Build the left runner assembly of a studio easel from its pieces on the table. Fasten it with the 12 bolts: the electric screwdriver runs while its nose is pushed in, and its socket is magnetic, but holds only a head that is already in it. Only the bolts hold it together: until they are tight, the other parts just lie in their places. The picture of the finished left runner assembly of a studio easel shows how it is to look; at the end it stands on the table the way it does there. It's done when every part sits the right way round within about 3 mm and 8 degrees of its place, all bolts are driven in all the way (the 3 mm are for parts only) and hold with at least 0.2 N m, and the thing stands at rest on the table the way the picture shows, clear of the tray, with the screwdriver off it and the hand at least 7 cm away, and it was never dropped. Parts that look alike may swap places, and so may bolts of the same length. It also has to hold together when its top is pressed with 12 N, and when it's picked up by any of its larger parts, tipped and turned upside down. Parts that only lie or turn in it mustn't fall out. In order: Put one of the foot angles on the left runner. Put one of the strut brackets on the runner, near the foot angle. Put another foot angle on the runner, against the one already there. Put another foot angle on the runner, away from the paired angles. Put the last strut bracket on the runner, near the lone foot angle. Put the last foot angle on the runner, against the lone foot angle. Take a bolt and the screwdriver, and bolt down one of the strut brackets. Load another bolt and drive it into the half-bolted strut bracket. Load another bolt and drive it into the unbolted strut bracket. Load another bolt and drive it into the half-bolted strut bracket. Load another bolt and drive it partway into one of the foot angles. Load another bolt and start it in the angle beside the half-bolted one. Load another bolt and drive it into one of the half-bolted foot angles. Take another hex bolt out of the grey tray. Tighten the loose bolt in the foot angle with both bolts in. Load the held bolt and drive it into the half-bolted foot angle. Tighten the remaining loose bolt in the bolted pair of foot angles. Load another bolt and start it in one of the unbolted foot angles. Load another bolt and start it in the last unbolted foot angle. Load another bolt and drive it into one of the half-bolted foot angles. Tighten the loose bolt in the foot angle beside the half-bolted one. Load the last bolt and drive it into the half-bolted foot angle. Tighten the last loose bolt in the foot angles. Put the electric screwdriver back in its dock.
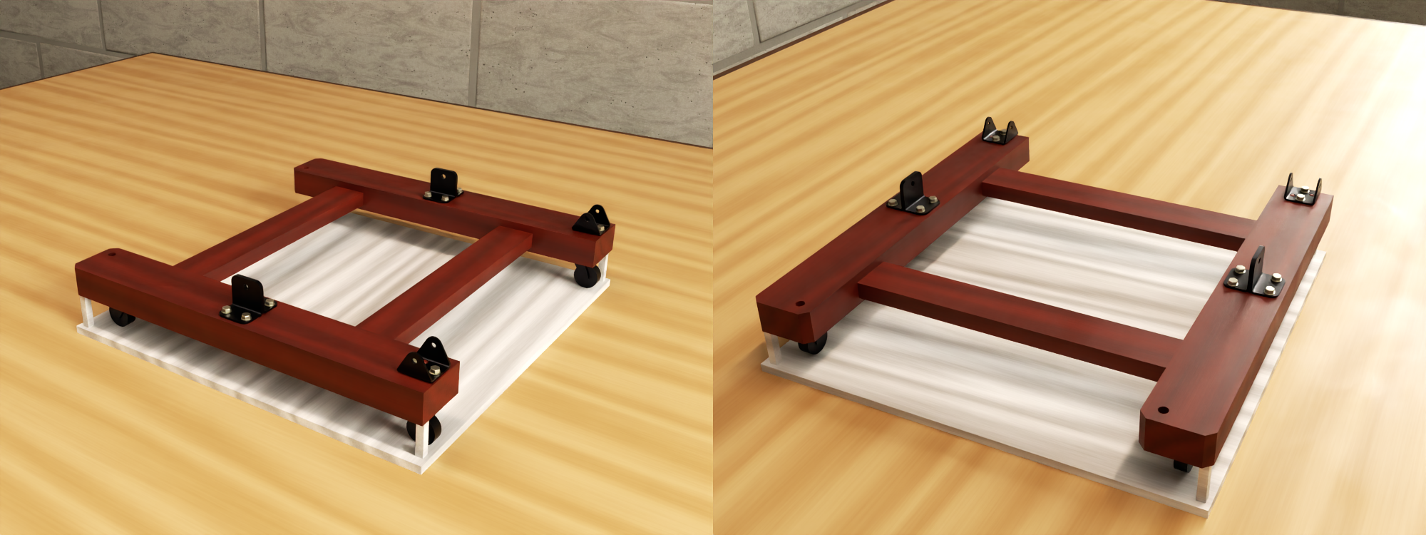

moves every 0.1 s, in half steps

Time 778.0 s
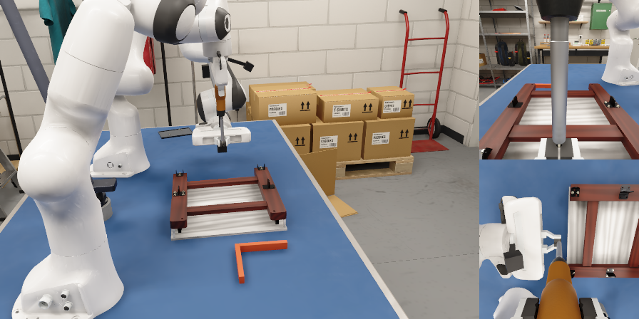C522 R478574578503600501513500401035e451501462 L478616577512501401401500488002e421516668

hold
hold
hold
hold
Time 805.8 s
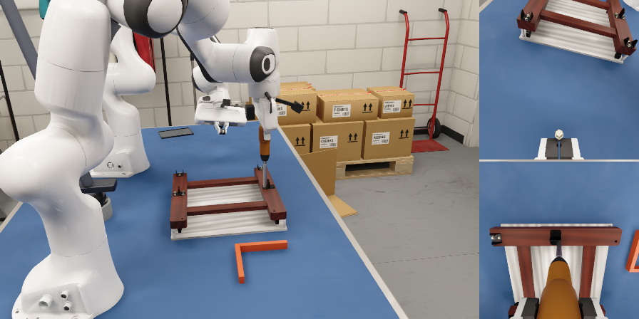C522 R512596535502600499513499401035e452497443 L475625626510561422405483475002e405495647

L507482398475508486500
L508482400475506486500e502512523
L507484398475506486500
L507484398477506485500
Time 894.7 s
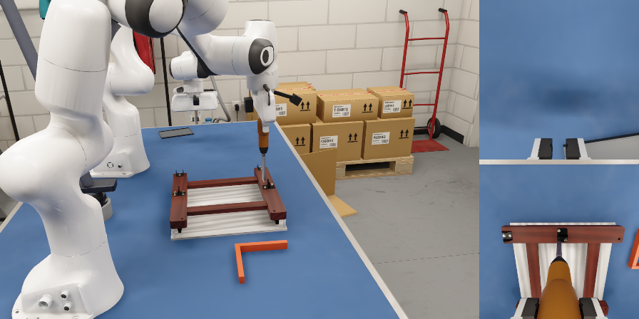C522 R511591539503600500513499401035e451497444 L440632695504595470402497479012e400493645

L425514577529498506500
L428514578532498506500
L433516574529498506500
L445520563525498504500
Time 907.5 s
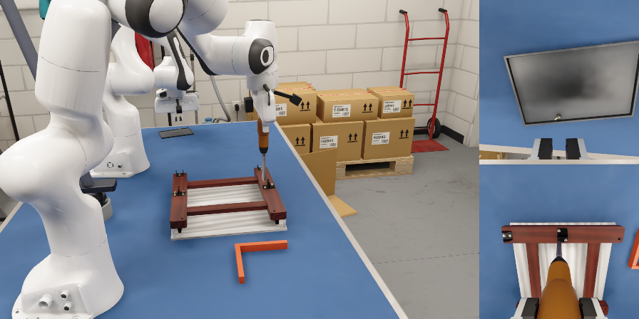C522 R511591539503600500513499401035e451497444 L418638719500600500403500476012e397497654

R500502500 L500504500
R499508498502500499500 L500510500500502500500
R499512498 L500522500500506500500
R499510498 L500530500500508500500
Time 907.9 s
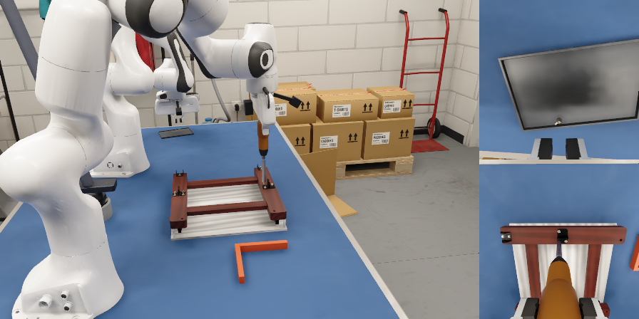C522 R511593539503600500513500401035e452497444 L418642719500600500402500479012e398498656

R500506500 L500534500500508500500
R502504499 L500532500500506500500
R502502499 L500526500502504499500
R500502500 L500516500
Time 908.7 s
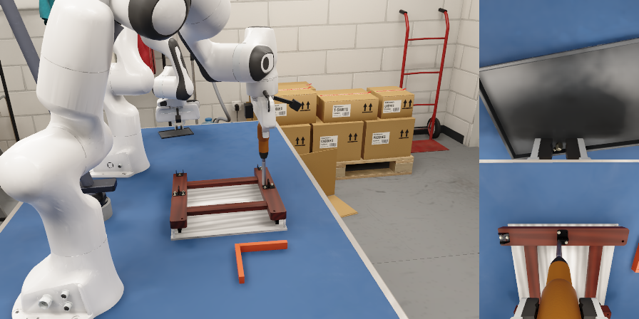C522 R511595538503600500513500401035e453497444 L418649719500600500402500482012e399503663

hold
R500500500 L500502500
L499500498
L499502498
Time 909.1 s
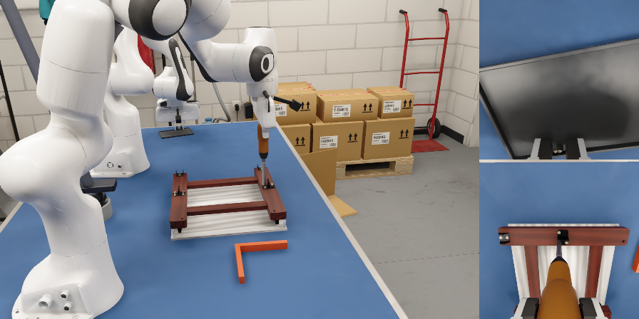C522 R511595539503600501513500401035e453498444 L418649719500600500402500482012e399503663

hold
L498502501
L500502500
L500502500
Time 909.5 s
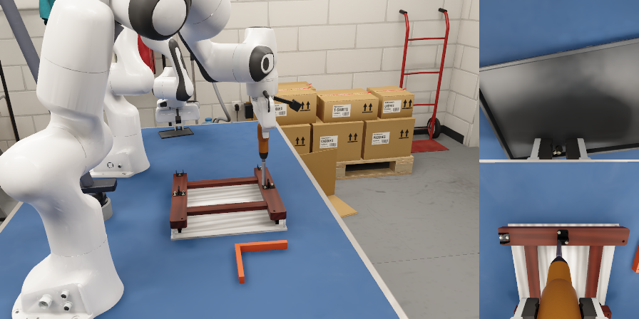C522 R511595538503600501513500401035e453498444 L418650719500600500402500482012e399504663

R500500500 L500502500
hold
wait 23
L500500500500500500488
R500504500
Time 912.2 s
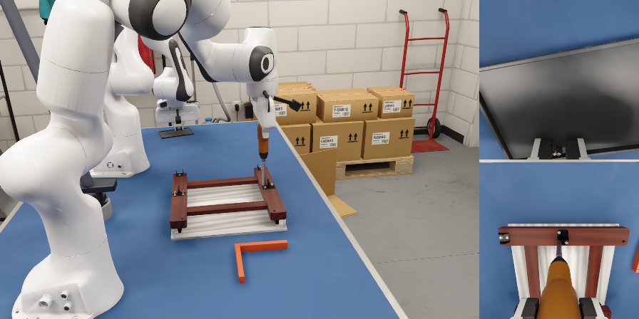C522 R511595539503600500513500401035e453498444 L418650719500600500402500482009e399504664

R500510500
R499512498
R499510498
hold
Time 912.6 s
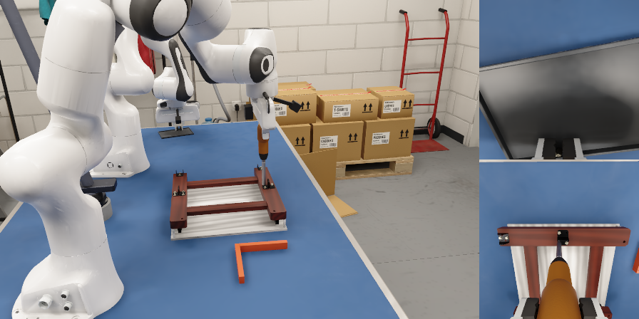C522 R511596539503600500513500401035e453498444 L418650719500600500402500482006e399504663

R500508500
L502500499
R500510500 L502500496
L502500493
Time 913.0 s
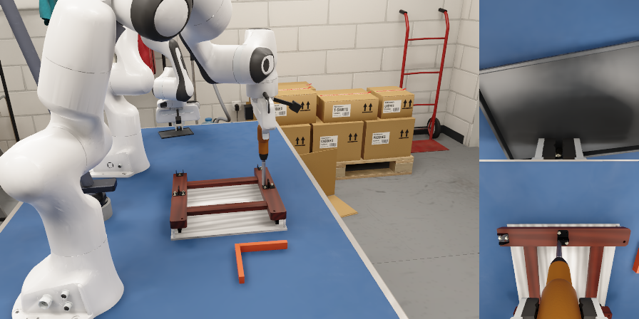C522 R511597539503600500513500401035e454498444 L418650718500600500402500482006e400504663

L501500492
L500500490
L500500490
L502500489
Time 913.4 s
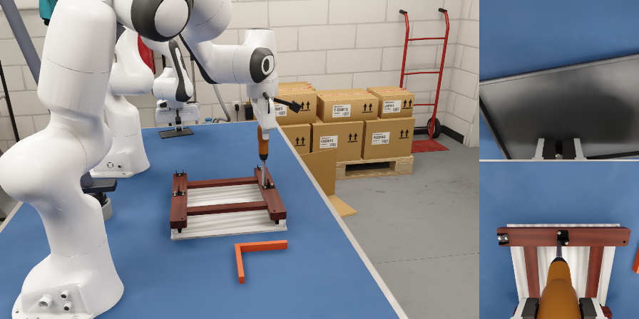C522 R511597539503600500513500401035e454498444 L418650716500600500402500482006e400503663

L503500490
R499508498 L503500490
L503500490
L503500490
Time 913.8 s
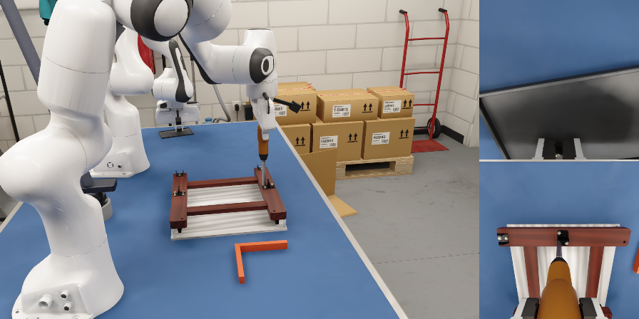C522 R511597539503600500513500401035e453498444 L419650714500600501402500482006e400503662

R499508498 L500500490
L500500490
R500508500
L502500496
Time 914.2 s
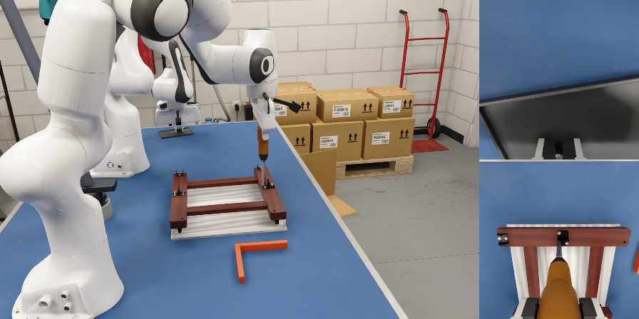C522 R511597539503600500513500401035e454498444 L419650712500600500402500482006e401502661

L502500499498500501514
L500500500500500500506
R499510498 L498500501500500500500
hold
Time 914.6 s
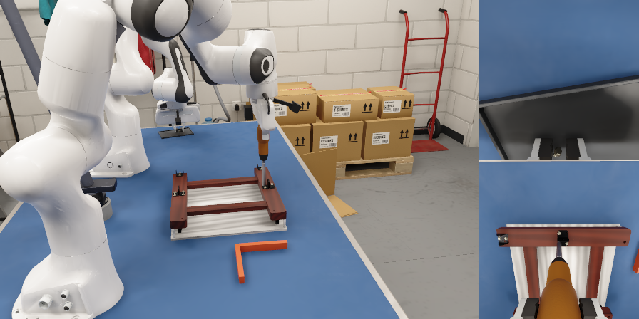C522 R511597539503600500513500401035e454498444 L419650712500600500402500482012e401502661

hold
hold
hold
L502494499
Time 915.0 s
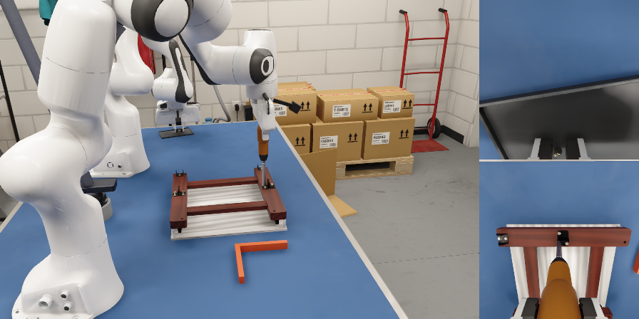C522 R511597539503600500513500401035e454498444 L419650712500600500402500482012e401502661

L502486499
L501478502500506500500
L501476504500514500500
L503478508500524500500e480488487
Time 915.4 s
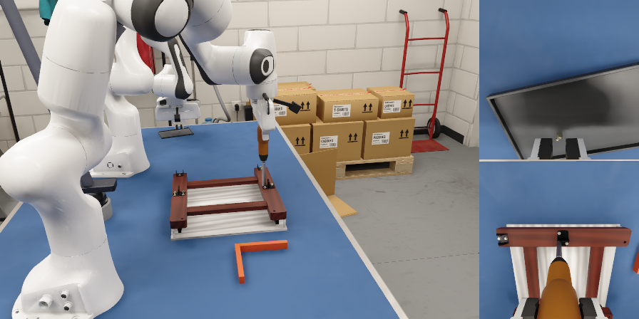C522 R511597539503600500513500401035e454498444 L419646713500600500401500487012e399500658

L503482510500532500500
L501484512500536500500
L501484512500536500497
L500484513500536500506
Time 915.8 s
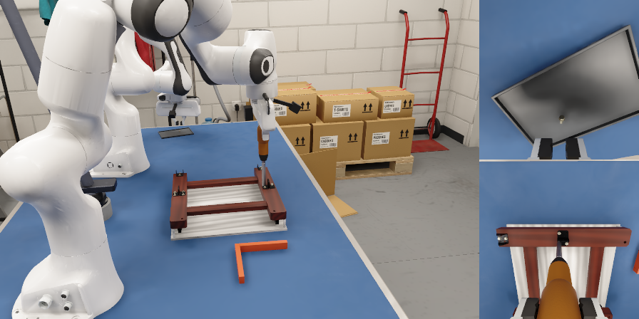C522 R511597539503600500513500401035e454498444 L420642715500600500401499516010e396498656

L501484512500536500500
L502486509500530500500
L500488507500524500500
L501494504500514500500
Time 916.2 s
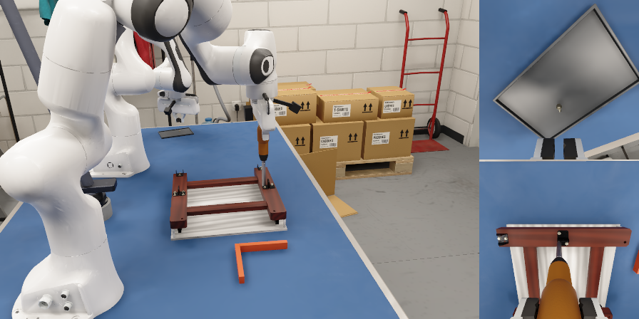C522 R511597539503600500513500401035e454498444 L420639717500600501407499537008e394497655

hold
hold
hold
hold
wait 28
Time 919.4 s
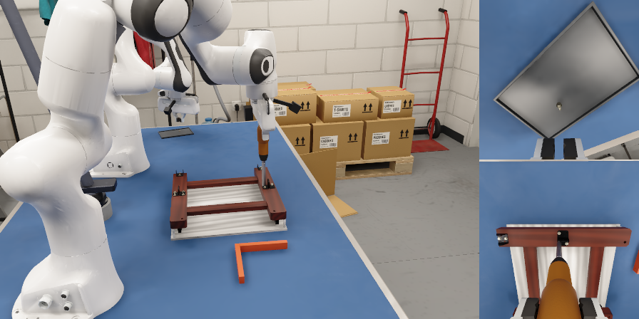C522 R511597539503600500513500401035e454498444 L420639717500600501407499537008e394497655

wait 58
R498504501 L500502500500498500500
R497498502498500501500 L498508501500494500500
R497492502497500500500 L498518501500490500500
R498488501 L498526501500484500500
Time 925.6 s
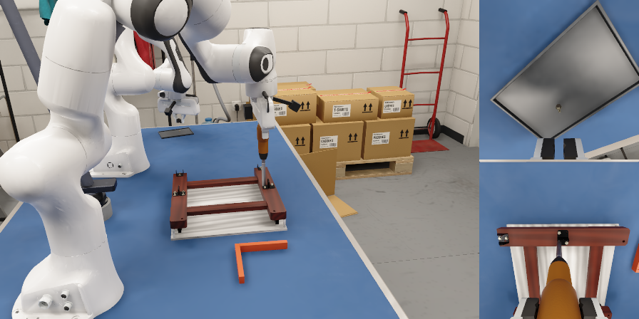C522 R510596539504600499513499401035e453498445 L420641717500600501406499533008e395498656

R500482500 L498532501500482500500
R500482500 L498530501500484500500
R500488497 L498524501500490500500
R505496486501500502500 L501516502
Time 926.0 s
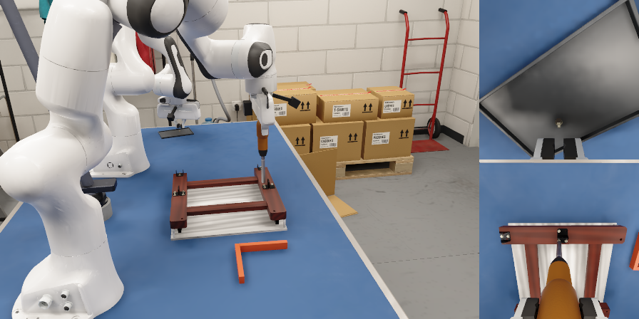C522 R510593539504600499513498401035e451497444 L420647717500600500403500522008e396502661

R505500479503500500500 L501510502
R502502476e491494484 L500506500500500500500
R501504482 L500506500
R503508490 L500506500
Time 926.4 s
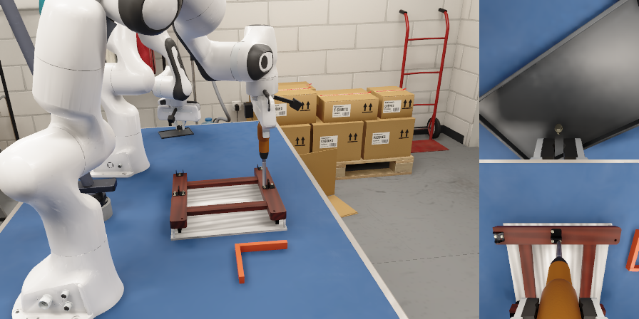C522 R511594535504600500513500401035e450496442 L420648718500600500402500522008e397503663

R500510497
R500510500 L500502500
R500510500 L500502500
R500508500 L500504500
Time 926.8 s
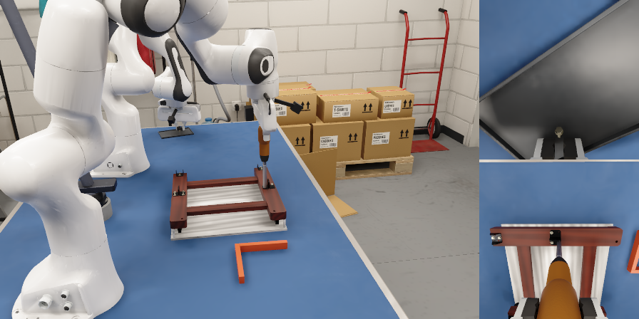C522 R511596534503600500513500401035e451496442 L420649718500600500402500522008e397503664

R499508498
R500508497 L500502500
R499508498 L500502500
R499508498
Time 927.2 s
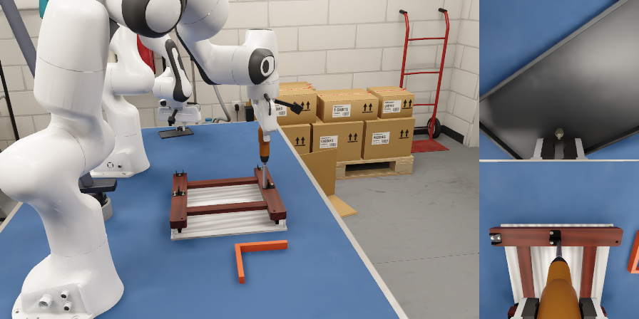C522 R511596534503600500513500401035e451497442 L420650718500600500402500522008e397504664

L500502500
R499508498 L500502500
hold
L499502498
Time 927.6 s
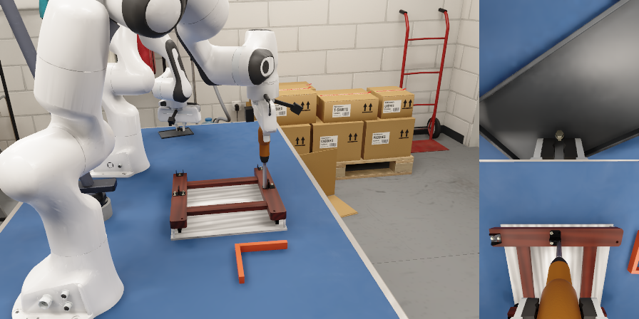C522 R511597534503600500513500401035e451497442 L420650718500600500402500522008e398504664

R499508498
hold
hold
R499508498 L500504500
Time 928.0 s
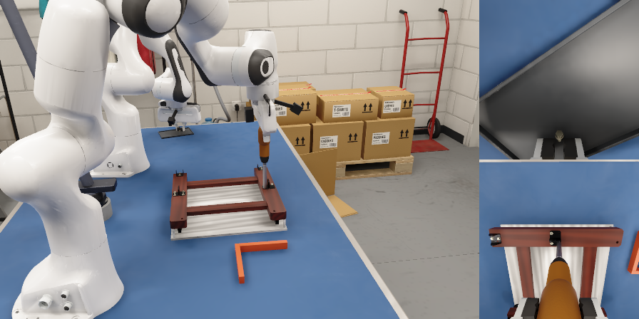C522 R511597534504600500513500401035e451497442 L420650718500600500402500522008e398504664

hold
hold
hold
hold
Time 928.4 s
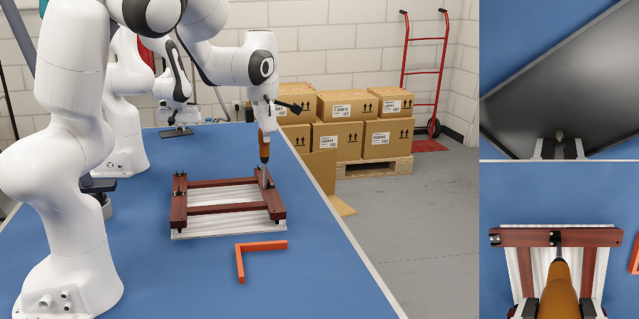C522 R511597534504600500513500401035e451497442 L420650718500600500402500522008e398504664

hold
hold
hold
hold
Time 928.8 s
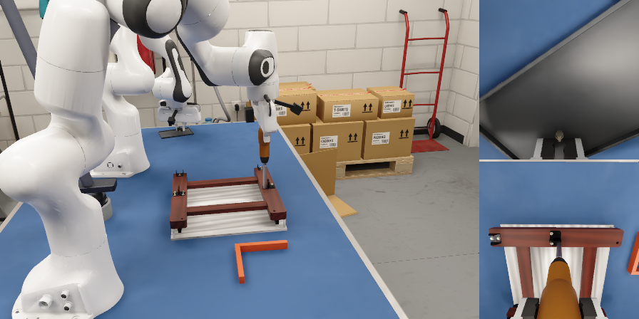C522 R511597534504600500513500401035e452497442 L420650718500600500402500522008e398504664

hold
hold
hold
hold
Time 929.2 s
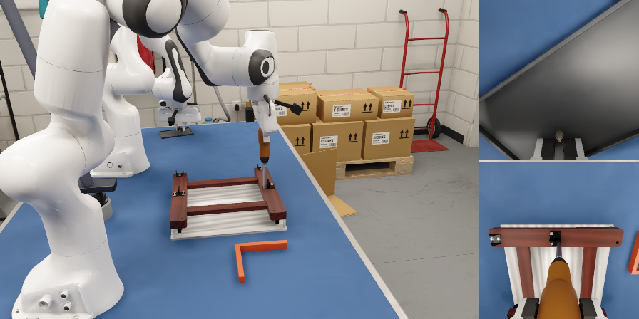C522 R511597534504600500513500401035e452497442 L420650718500600500402500522008e398504664

hold
hold
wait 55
R499506498
R497502500 L500502500
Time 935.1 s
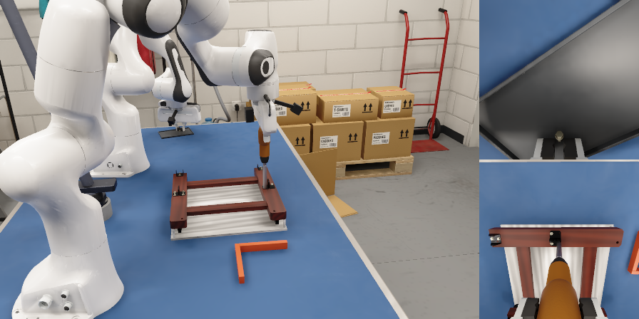C522 R511597534504600500513500401035e452497442 L420650718500600500402500522008e398504664

R497496500 L500500500
R497488500
R497482500
R500466500
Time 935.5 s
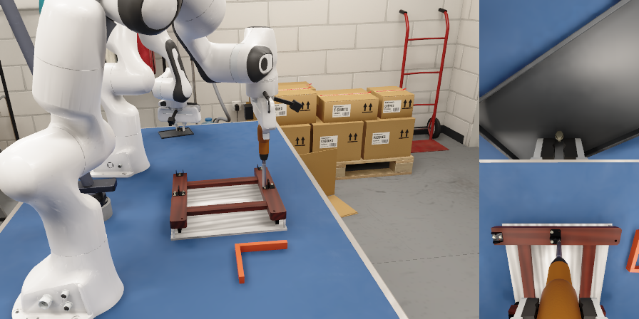C522 R511594534504600500513500401035e450496442 L420650718500600500402500522008e398504664

R503460500 L500500500500500500492
R500466503
R494472509
R485466523
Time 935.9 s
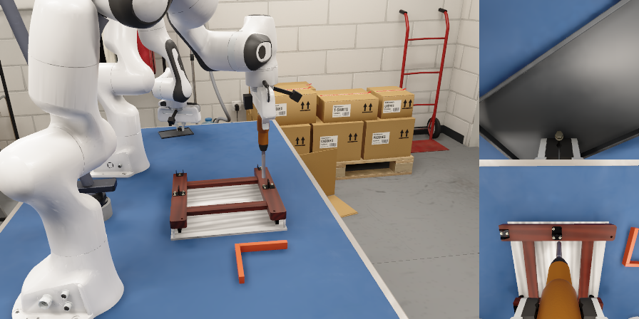C522 R510587536503600500512500401035e446494443 L420650718500600500402500522002e397504664

R473454537
R458448554
R448450564 L500498500
R443454572e506506518 L502490499
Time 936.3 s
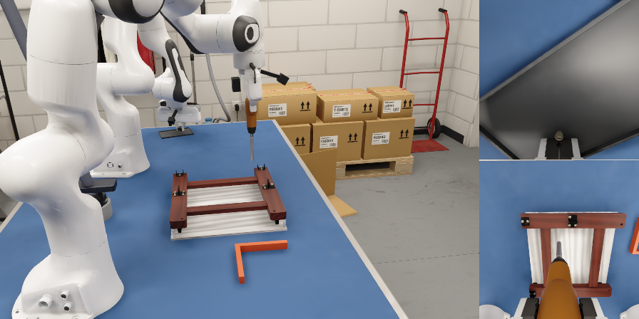C522 R501577547504600500512499401035e442493446 L420650717500600500402500522002e398504664

R443456577 L507482492499500498500
R443458577 L519470481494498499500
R439460580501498502500 L534462465489498498500
R443464577 L552462449483496497500
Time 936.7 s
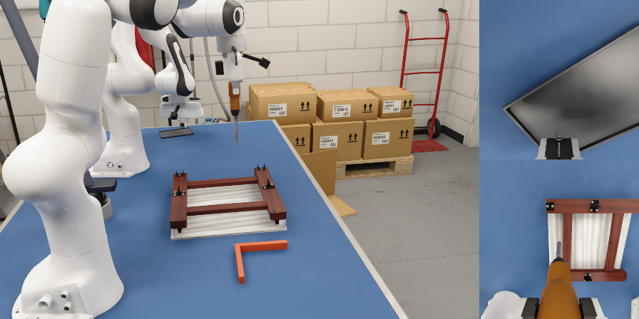C522 R489568564503600500513499401035e446495452 L425643712501600495402502521002e397500658

R441470576 L563468434479494498500
R449484565 L568474427474494499500
R461498551 L570478426473494497500
R478508531 L573482424473494497500
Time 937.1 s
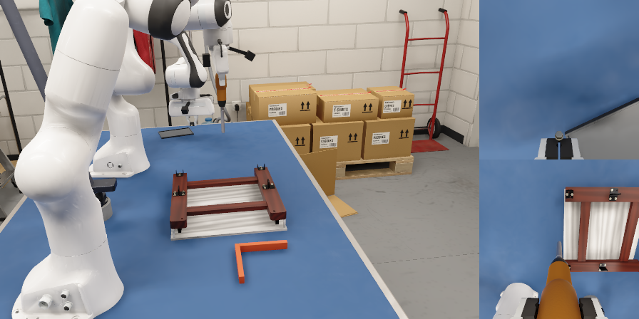C522 R479566577503600500513499401035e449499460 L439638697503598479401506515002e399495651

R488508514 L576484424473496497500
R498504504 L573484424473496497500
R498500501 L570484426473494497500e509500496
L570482423474494499500
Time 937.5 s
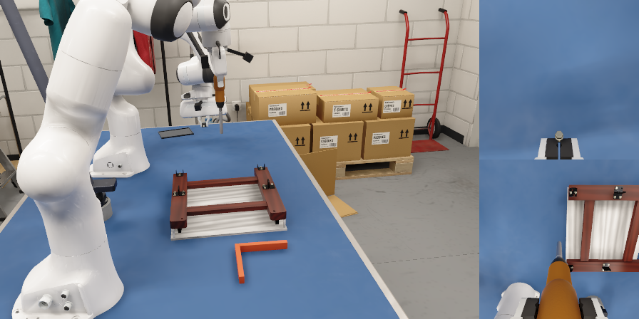C522 R478567578503600500513500401035e449500461 L454635681505592461401509509002e402494648

L572484422473494500500
L573484421472494499500
L571486421473494497500
L568484417474496499500
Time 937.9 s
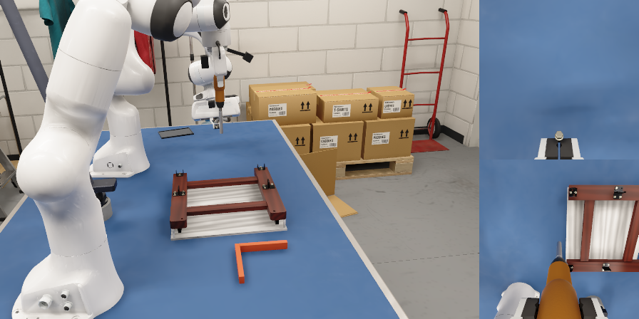C522 R478567578503600500513500401035e449500461 L469632664507584446401510503002e406495648

L565484412474496499500
L554482408473494500500e512508509
L541482405473494500500
L526482401473496500500
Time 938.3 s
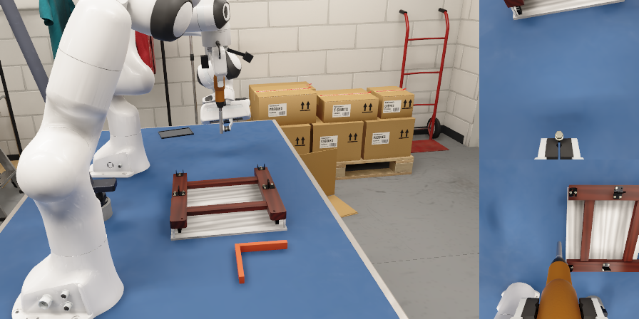C522 R478567578503600500513500401035e449500461 L479628644508572431400509498002e409496648

L514484398473496500500
L504484395473494500500
L499484394473496500500
L496482396474496502500e502498493
